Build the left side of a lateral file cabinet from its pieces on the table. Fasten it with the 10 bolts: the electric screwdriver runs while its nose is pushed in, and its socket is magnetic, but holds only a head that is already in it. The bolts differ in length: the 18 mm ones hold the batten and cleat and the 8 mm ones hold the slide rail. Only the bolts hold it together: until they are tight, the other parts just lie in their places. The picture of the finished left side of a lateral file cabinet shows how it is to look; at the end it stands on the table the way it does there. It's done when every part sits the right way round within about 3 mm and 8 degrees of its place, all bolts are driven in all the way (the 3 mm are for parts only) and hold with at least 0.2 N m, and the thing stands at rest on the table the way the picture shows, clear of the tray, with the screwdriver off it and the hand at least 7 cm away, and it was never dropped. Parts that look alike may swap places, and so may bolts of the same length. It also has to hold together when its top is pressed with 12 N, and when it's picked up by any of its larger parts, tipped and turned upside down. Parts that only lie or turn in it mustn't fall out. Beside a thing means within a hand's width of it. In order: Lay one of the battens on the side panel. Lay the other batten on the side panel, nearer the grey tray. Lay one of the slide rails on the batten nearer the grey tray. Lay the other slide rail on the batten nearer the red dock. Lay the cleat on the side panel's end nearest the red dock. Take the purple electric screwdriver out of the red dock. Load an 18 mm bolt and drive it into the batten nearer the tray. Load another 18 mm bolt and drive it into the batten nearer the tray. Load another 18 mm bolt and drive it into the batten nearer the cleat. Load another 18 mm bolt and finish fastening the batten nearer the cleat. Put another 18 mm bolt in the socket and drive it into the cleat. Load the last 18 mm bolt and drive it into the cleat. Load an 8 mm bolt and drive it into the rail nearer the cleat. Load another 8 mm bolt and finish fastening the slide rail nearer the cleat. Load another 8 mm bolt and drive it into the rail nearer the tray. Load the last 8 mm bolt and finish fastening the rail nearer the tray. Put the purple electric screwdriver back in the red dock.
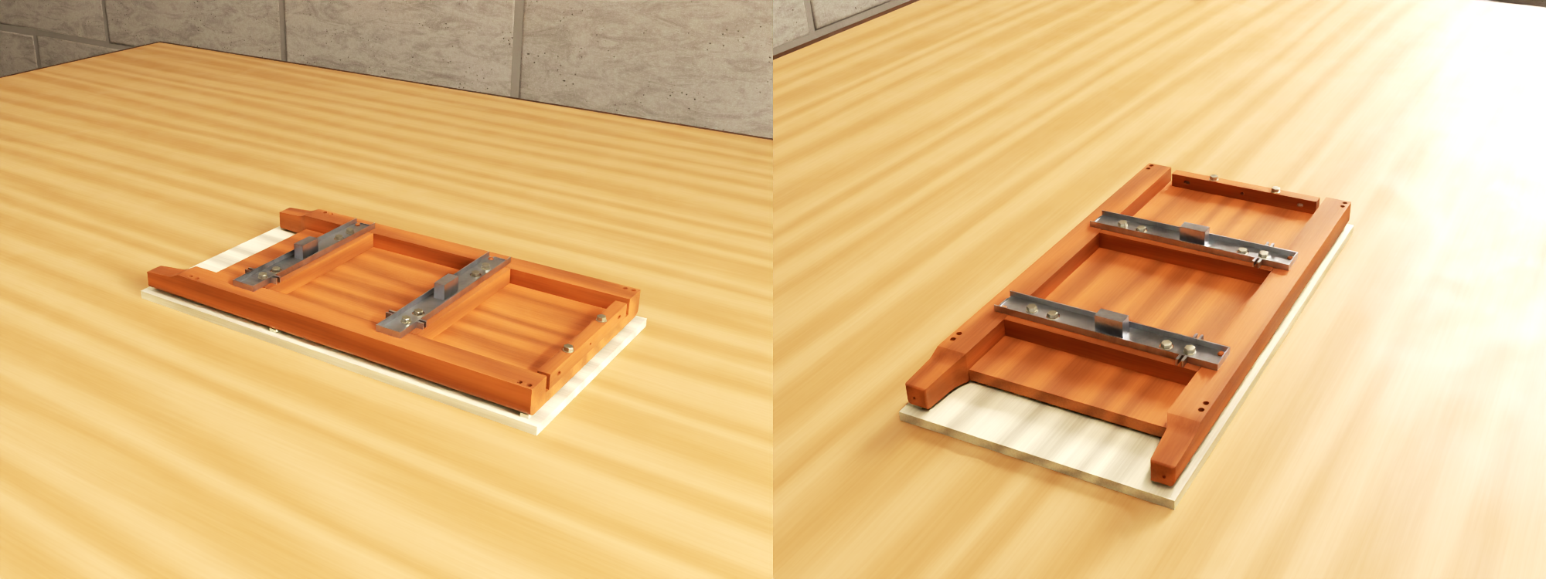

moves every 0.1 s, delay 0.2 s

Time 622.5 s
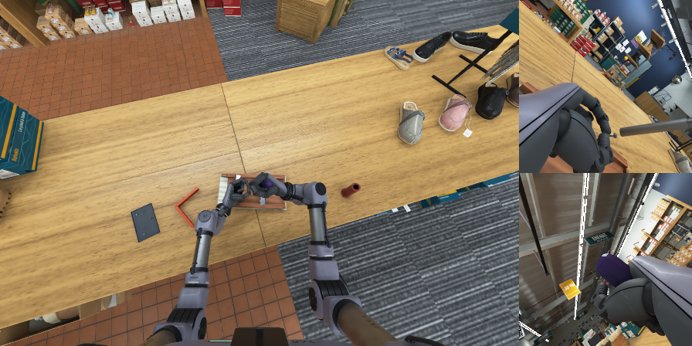C569 R494646285417481447461452579000t535564603i521539566m505538566r489534562l474531559e550652214 L493696308593513533534495406000t515460607i521449609m505456565r488458558l472461553e454652196 E500569

Ri500506493m501509491r501508492l499509488 L500498500m500500501
Ri500506493m501509491r501508492l499509488 L501497499
Ri500506493m501509492r501508492l499509488 L501497499
Ri500506493m501509492r501508492l499509488 L501498500
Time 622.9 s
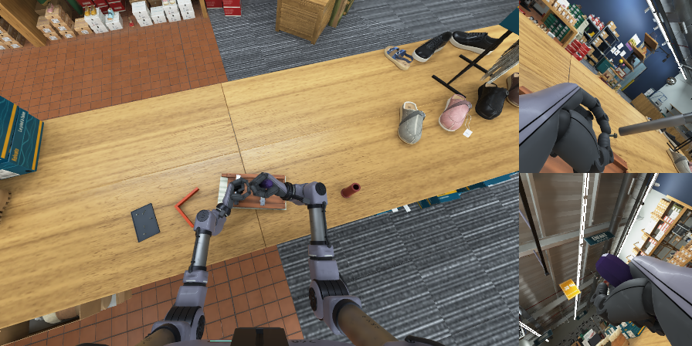C569 R494646285417481447461452579000t535564603i521539566m505538566r489534562l474531559e550652214 L493696308593513533534499406000t515460607i521449609m505456567r488458559l473461554e453653197 E500569

Ri500506493m501509492r501508492l499509488 L501498500
Ri500506493m501509491r501508492l499509488
Ri500506493m501509491r501508491l499509488 L500499500499503501500
Ri500506493m501509491r501508491l499509488 L499501501498508502500
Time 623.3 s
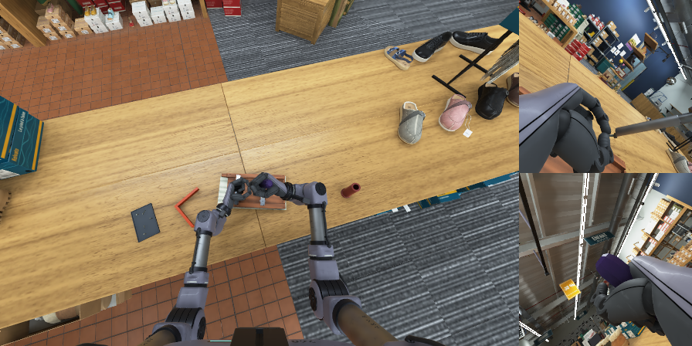C569 R494646285417481447461452579000t535564603i521539566m505538566r489534562l474531559e550652214 L494695307593513533534499406000t515460607i521449609m505456567r488458559l473461554e454653196 E500569

Ri500506493m501509491r501508492l499509488 L499500502497511503500
Ri500506493m501509492r501508492l499509488 L499498501496512503500
Ri500506493m501509492r501508492l499509488 L500498501496511503500
Ri500506493m501509492r501508492l499509488 L500500502496512504500
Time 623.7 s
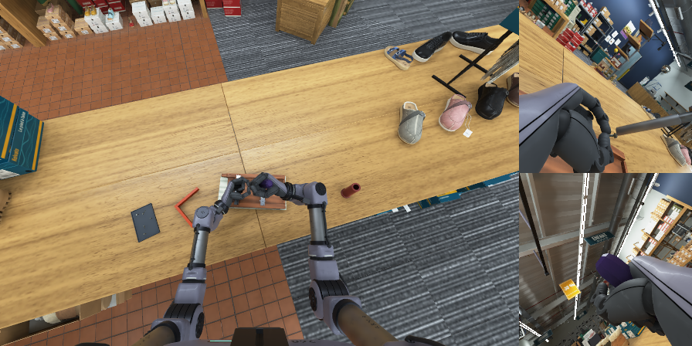C569 R494646285417481447461452579000t535564603i521539566m505538566r489534562l474531559e550652213 L494695307596517521522496403000t515460608i521449609m505456567r488458559l473461554e452653199 E500569

Ri500506493m501509491r501508492l499509488 L500500502496512504500
Ri500506493m501509491r501508492l499509488 L500498501497511503500
Ri500506493m501509491r501508492l499509488 L500498501497511503500
Ri500506493m501509492r501508492l499509488 L500499501496512503500
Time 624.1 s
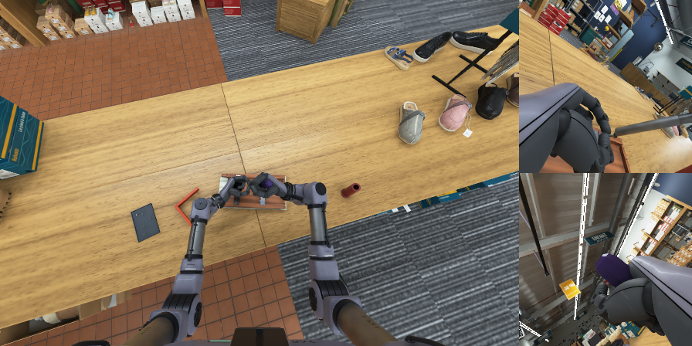C569 R494646285417481447461452579000t535564603i521539566m505538566r489534562l474531559e550652213 L494695307597523503505491401000t515460608i521449609m505456567r488458559l473461554e450653204 E500569

Ri500506493m501509492r501508492l499509488 L500499502496512504500
Ri500506493m501509492r501508492l499509488 L500498502497512504500
Ri500506493m501509491r501508492l499509488 L500498501497512503500
Ri500506493m501509491r501508492l499509488 L500500502496512504500
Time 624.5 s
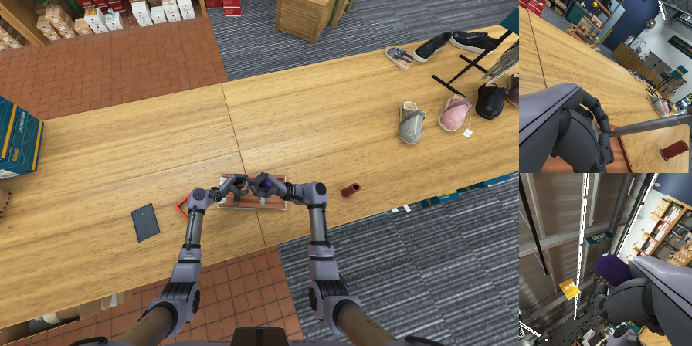C569 R494646285417481447461452579000t535564603i521539566m505538566r489534562l474531559e550652213 L494695307595527485489486402000t515460608i521449609m505456567r488458559l473461554e448653212 E500569

Ri500506493m501509491r501508491l499509488 L500500503496512504500
Ri500506493m501509491r501508491l499509489 L501498502497511503500t502498499
Ri500506493m501509492r501508492l499509489 L501498501497512503500
Ri500506493m501509492r501508492l499509489 L500500501496512504500
